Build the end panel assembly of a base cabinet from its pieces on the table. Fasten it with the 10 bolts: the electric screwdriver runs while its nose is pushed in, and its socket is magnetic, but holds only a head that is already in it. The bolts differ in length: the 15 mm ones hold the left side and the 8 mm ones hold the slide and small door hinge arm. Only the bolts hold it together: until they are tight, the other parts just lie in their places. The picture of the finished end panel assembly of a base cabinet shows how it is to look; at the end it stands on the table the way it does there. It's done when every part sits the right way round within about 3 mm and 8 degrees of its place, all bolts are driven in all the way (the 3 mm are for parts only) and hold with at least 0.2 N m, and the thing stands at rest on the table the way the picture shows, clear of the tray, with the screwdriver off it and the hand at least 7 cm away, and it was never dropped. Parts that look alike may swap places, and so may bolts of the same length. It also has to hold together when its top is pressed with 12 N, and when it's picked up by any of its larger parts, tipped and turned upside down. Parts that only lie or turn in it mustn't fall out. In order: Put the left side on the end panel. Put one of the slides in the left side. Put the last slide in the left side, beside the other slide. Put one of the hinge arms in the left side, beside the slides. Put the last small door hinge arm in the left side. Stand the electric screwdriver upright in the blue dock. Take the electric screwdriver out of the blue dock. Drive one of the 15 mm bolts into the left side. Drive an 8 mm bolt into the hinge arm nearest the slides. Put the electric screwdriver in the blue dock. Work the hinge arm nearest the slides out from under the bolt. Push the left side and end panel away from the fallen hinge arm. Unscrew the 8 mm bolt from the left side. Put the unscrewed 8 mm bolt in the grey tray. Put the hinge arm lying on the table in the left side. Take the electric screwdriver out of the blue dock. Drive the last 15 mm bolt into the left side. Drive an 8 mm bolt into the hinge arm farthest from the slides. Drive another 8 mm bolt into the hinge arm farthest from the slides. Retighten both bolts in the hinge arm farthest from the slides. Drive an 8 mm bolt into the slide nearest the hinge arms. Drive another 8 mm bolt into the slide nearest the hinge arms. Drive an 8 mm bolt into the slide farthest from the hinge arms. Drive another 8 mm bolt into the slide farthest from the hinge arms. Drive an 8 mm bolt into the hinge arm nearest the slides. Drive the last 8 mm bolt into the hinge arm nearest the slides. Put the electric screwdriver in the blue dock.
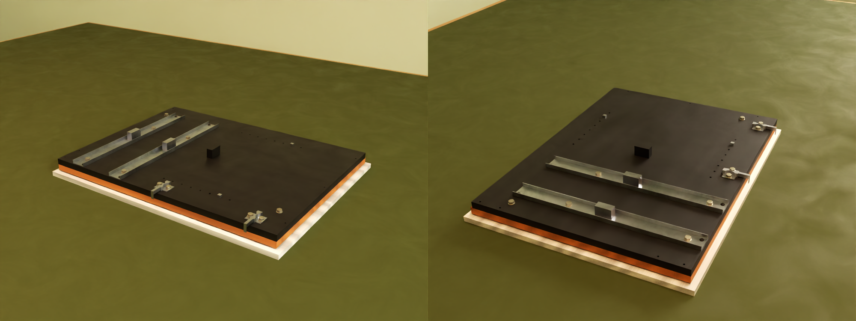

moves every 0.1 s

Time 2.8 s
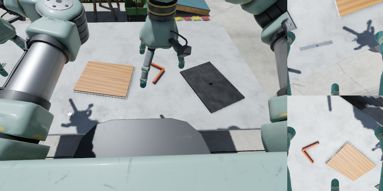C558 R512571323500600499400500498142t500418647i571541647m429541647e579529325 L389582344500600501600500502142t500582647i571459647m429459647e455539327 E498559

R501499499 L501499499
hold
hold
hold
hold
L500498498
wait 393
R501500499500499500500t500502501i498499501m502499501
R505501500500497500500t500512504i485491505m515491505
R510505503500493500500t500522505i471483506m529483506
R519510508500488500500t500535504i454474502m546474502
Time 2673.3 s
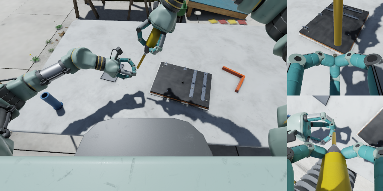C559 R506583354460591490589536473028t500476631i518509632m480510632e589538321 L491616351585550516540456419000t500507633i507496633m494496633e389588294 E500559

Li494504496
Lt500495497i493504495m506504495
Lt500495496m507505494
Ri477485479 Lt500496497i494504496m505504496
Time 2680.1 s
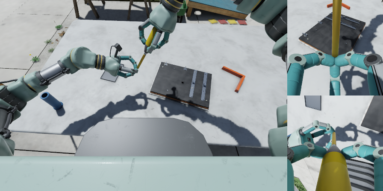C559 R506583354460591489571524434028t500476631i518509632m480510632e589538321 L494611351589543516538451422000t500507633i507496633m494496633e390589294 E500559

R501498499495511499500 L501498499
R501498499505490501500
R501498499511476503500
R501498499514469503500 L501497499
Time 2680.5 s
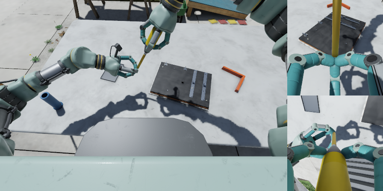C559 R506583354460591489570523432028t500476631i518509632m481510632e589538321 L494611351589543516538451422000t500507633i507496633m494496633e390589294 E500559

R501498498516466504500
R501498498516465504500
R501498498516464504500
R501498499516465504500
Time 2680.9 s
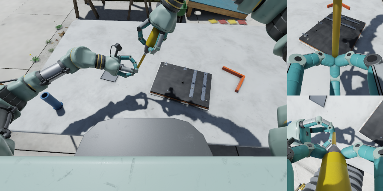C559 R506583354460591490585533460028t500476631i518509632m481510632e589538321 L494611351589543516538451422000t500507633i507496633m494496633e390589294 E500559

R501498499514468503500
R501498499512474503500
R501498499508482502500
R501498499505489501500
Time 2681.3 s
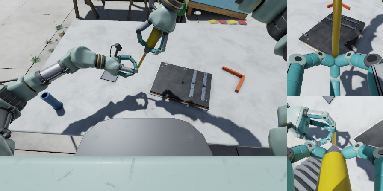C559 R506583354460591490592540497028t500476631i518509632m481510632e589537321 L494611351589543516538451422000t500507633i507496633m494496634e390589294 E500559

Rm525483478
R500498498501498500500
Ri476486479
Rt500521486
hold
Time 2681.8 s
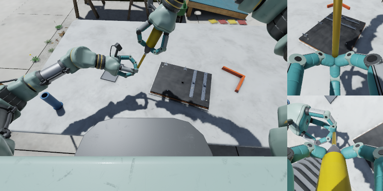C559 R506583354460591490591541502028t500476631i518509632m480510632e589537321 L494611351589543516538451422000t500507633i507496633m494496634e390589294 E500559

hold
R501498499
L500499498
L500500498m505503496
L499503498t500497498i495503497
L498505498i496503497m504503497
L496508498
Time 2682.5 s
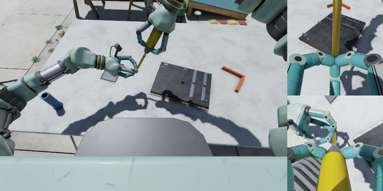C559 R506583354460591490591541502028t500476631i518509632m480510632e589537321 L494611351589543516537451421000t500507633i507496633m494496634e390590294 E500559

L495510497m503502497
L495511497t500498498
L496510497i496502498
L497507498
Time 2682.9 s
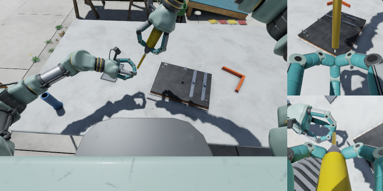C559 R506583354460591490591541502028t500476631i518509632m480510632e589537321 L492614350589543516538451422000t500507633i507496633m494496633e389591292 E500559

L499504498t500498499i497502498m503502498
hold
hold
hold
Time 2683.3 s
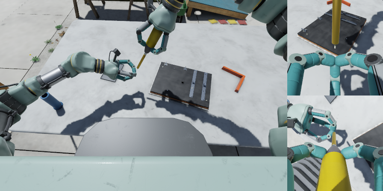C559 R507583354460591490591541502028t500476631i518509632m480510632e589537321 L492616350589543516538451422000t500508633i507496633m494496634e389592291 E500559

hold
hold
hold
hold
Rm526484478
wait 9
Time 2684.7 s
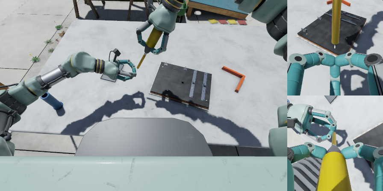C559 R506583354460591490591541502028t500476631i518509632m480510632e589537321 L492616350589543516538451422000t500508633i507496633m494496634e389592291 E500559

hold
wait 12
L499498499t500495497i493504495m507504495
L497498498t500488491i484509487m516509486
L493497498t500486489i482510484m518510483
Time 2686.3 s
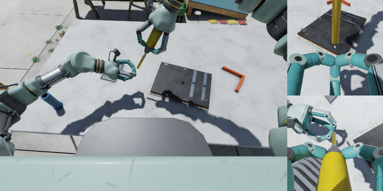C559 R506583354460591490591541502028t500476631i518509632m480510632e589537321 L491616350589543516538451422000t500507633i507497633m495497633e389592291 E500559

R502498498 L487495497t500481483i476513474m524514473
R504498499 L479493495500500501500i476513474m524514473
R511499500501499499500 L470491492499499503500t500488490i484509484m517510483
R519501502501498497500 L461490488498499507500t500500497i496501495m503502495
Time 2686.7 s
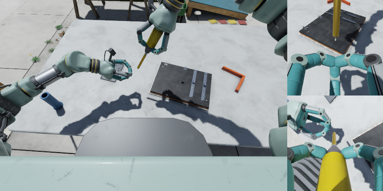C559 R507583354460591490591540502028t500476631i518509632m480510632e590537321 L486615349589544516538451422000t500506632i505497632m495497632e385590289 E500559

R530505505502497496500 L453489485495498512500t500509501i507495500m492496500
R541508507503496494500 L447488482493497517500t500506501i505496501m495497501
R552511510504494493500 L444488478491496522500t500511502i510494501m491495501
R561512512504493492500 L442487476490495526500t500505501i505497501m495497501
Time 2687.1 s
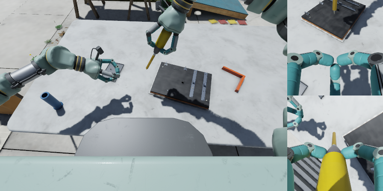C559 R518585356465593491593536507028t500476631i518509632m480510632e595536318 L471612344581557515547452426009t500513632i511494632m489494632e376580283 E500559

R565512512504493492500 L441488475489494528500t500509500i508495500m492495500
R567512513505493491500 L440487475489494530500t500504500i504498500m496498500
R567513513505493491500 L439488474489493531500t500508500i507496500m493496500
R567513513505492491500 L439488474489493531500t500504500i504498500m496498500
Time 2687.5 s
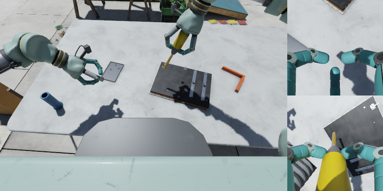C559 R537590361474596493595527515028t500476631i518509632m480510632e603535314 L452610337560579512565461434025t500521633i518490632m482490633e369566278 E500559

R567514513504492491500 L439489474490492531500t500507500i507496500m493496500
R567514513504492491500 L440489475491492531500t500503500i504498500m496498500
R567514513503493490500 L442490475492492531500t500505500i505497500m495497500
R567514513503493490500 L445490476492492530500
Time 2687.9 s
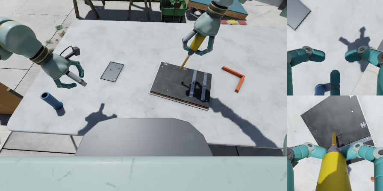C559 R555594365482598495595519523028t500476631i518509632m480510632e609535310 L435608330535593507578476442037t500527633i523487632m477487633e366557275 E500559

R566513513503492490500 L452491478493493527500t500503500
R565513512503492491500 L460492482494494522500
R562513512503492491500 L470494486496495517500
R558514510503493492500 L480495490497497512500
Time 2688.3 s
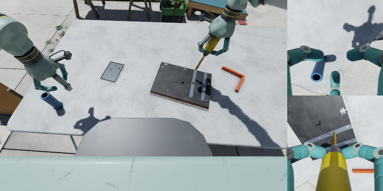C559 R577600370492600497594508532028t500476631i518509632m480510632e613536307 L419606323506600502587495450043t500530633i526485632m474485633e365552273 E500559

R549516508503495492500
R539517506502496494500 L495497497
R526517504502497496500
R516515502
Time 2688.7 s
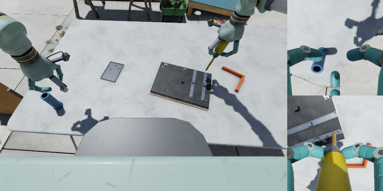C559 R591606373499600500593501537028t500476631i518509632m480510632e614538306 L416605322500600500587500451043t500530633i526485632m474485633e365551273 E500559

R508511500
R504507499
R501503498500500499500
hold
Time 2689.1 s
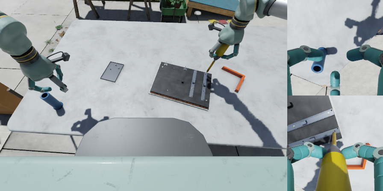C559 R593609373500600500593500538028t500476631i518509632m480510632e615540306 L416605322500600500587500451043t500530633i526485632m474485633e365551273 E500559

hold
hold
R500498499
hold
Ri477486480
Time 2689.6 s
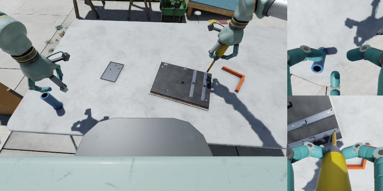C559 R593609373501600500593499538028t500476631i518509632m480510632e615540306 L416605322500600500587500451043t500530633i526485632m474485633e365551273 E500559

hold
hold
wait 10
Rt500521485m526483477
hold
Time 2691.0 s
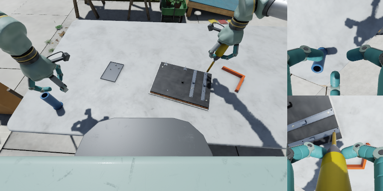C559 R593609373501600500593499538028t500476631i518509632m480510632e615540306 L416605322500600500587500451043t500530633i526485632m474485633e365551273 E500559

hold
hold
hold
hold
hold
Ri477487480
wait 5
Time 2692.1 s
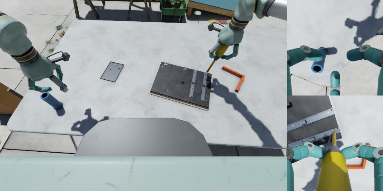C559 R593609373501600500593499538028t500476631i518509632m480510632e615540306 L416605322500600500587500451043t500530633i526485632m474485633e365551273 E500559

hold
hold
hold
hold
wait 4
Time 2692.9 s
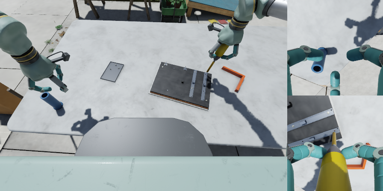C559 R593609373501600500593499538028t500476631i518509632m480510632e615540306 L416605322500600500587500451043t500530633i526485632m474485633e365551273 E500559

hold
R500499499
R500502499
R500504500
R500505500
R500505500
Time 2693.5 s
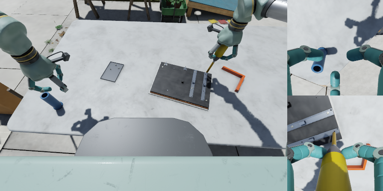C559 R593611373501600500593499538028t500476631i518509632m480510632e615541306 L416605322500600500587500451043t500530633i526485632m474485633e365551273 E500559

R500505499
R500505499
R500505499
R500503499
